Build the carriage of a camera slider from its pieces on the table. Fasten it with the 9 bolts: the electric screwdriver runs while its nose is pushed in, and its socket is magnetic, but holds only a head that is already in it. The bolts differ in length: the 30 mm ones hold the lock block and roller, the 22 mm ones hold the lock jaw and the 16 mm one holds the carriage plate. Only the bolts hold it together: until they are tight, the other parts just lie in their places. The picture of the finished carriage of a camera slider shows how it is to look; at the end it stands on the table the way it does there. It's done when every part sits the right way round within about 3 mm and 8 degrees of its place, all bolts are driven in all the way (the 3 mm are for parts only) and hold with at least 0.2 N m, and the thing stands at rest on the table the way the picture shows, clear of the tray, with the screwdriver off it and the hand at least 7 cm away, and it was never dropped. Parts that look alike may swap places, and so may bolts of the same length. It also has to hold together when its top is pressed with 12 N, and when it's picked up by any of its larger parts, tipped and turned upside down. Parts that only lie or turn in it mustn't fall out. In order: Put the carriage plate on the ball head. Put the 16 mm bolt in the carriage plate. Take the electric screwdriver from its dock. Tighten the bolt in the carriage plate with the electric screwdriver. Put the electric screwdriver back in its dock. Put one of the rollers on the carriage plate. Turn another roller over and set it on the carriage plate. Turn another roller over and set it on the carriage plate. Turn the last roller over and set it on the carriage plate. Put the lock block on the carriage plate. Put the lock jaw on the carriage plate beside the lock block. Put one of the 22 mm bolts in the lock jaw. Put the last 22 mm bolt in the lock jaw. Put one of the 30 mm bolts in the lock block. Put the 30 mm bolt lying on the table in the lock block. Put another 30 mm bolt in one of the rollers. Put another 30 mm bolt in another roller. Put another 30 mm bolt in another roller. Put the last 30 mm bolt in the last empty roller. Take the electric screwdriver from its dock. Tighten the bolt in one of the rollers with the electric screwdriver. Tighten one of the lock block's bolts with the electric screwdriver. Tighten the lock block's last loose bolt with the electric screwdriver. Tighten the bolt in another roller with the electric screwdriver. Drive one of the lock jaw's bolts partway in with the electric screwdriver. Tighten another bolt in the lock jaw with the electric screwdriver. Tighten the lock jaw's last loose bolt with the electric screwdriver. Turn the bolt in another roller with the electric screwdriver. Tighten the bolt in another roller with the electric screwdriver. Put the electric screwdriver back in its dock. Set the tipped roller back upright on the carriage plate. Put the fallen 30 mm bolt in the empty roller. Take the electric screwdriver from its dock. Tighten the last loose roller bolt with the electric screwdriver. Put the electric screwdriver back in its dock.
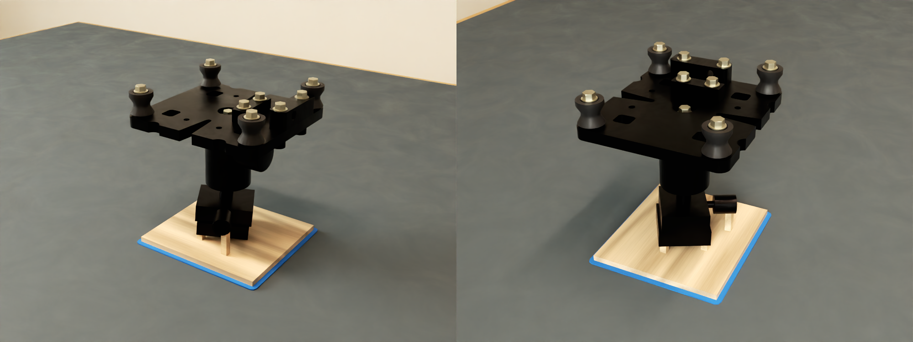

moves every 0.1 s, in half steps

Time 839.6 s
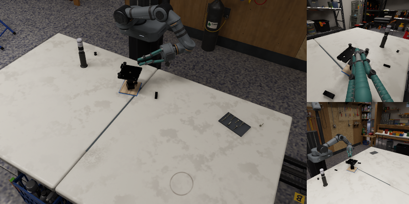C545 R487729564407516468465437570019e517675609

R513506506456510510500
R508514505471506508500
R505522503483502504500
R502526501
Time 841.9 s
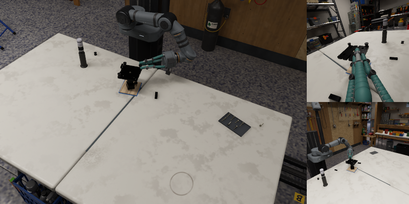C545 R489736565405506470471450582019e524688606

hold
R500502500
hold
R502502501
hold
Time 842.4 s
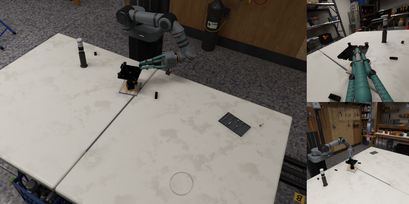C545 R489736565405506470471450582019e524688606

R499502502
hold
hold
R500502500
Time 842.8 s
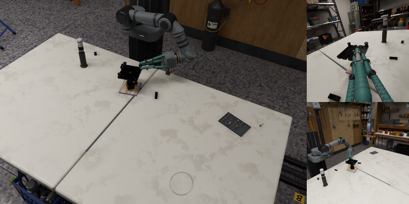C545 R489737565405506470471450582019e524689607

hold
hold
hold
hold
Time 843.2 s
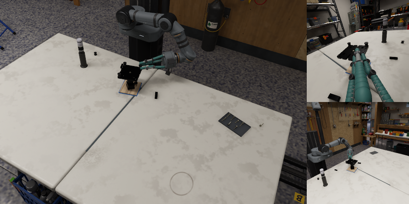C545 R489737565405506470471450582019e524689606

hold
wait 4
Re536472485
hold
hold
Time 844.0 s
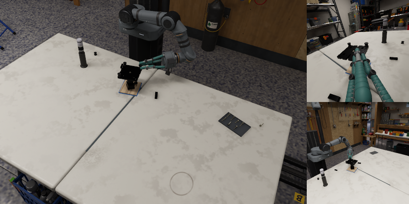C545 R489737565405505469471450582019e529685605

R498502499
hold
hold
hold
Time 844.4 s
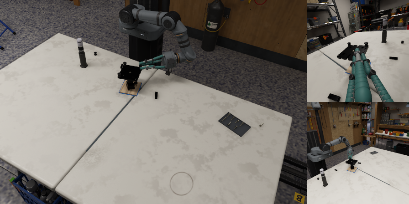C545 R489737565405505470471450582019e529685604

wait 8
R500502500500500500515
R500500500500500500511
R498498499
hold
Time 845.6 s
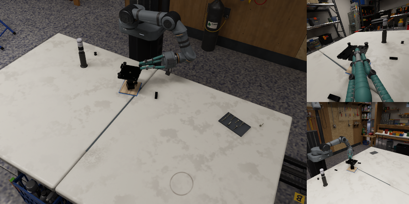C545 R488737565405505470471450582020e529685604

R500498500
hold
hold
hold
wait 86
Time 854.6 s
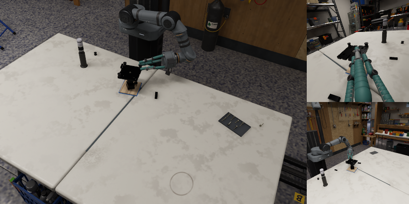C545 R488736565405505470471450582030e529685604

R511496502
R525492509
R529478514499500497500
R521464516500502496504
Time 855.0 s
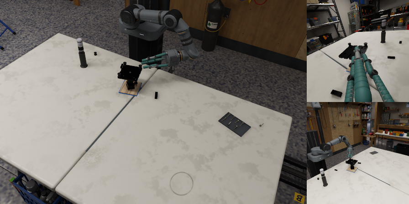C545 R493733567405507470471451582030e531683606

R490458524499504487500
R458458537496506476500
R437456548496506469500
R434452553495508466500
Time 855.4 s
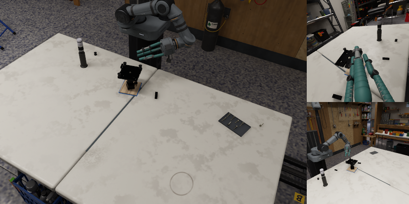C545 R484724575407523472465459584034e519667612

R436452552495508466500
R438454553495510466500
R438456553495510466503
R440458550495510466503
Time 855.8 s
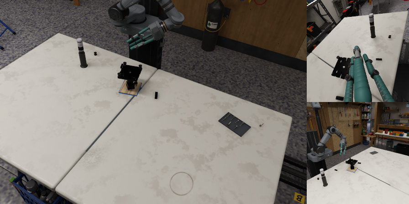C545 R471714587415546476460472587038e496646624

R439462549497510467500
R436466549497510467496
R435478551497512467500
R434490553497512467500
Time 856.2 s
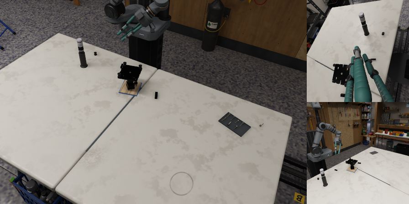C545 R457708598427566479460485591033e470632638

R435502551499512468500
R436514552501512468500
R438530553501514468500
R441542553501514468500
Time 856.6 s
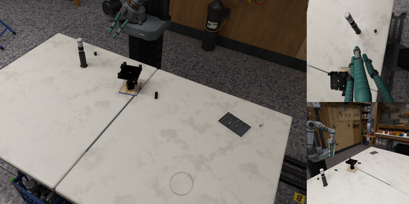C545 R443713609443581485466494594033e449626653

R444552552503514469504
R447558550502514471500
R451562545504514472500
R451564540504514472500
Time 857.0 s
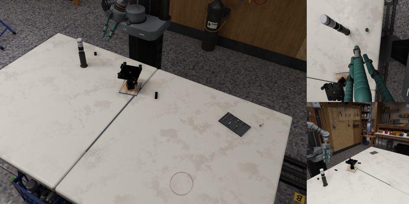C545 R432726619461592492475498597037e438625667

R451566537503512473500e492502535
R452568538503512473500
R453568541503512473500e493512512
R451566537502512475503
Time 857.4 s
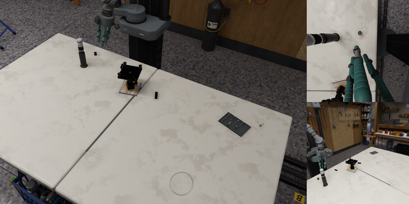C545 R421741628479598498485499599037e436626671

R448566541502512475500e472522492
R450568542502512475496
R454564540500512477500
R462554530500508481500
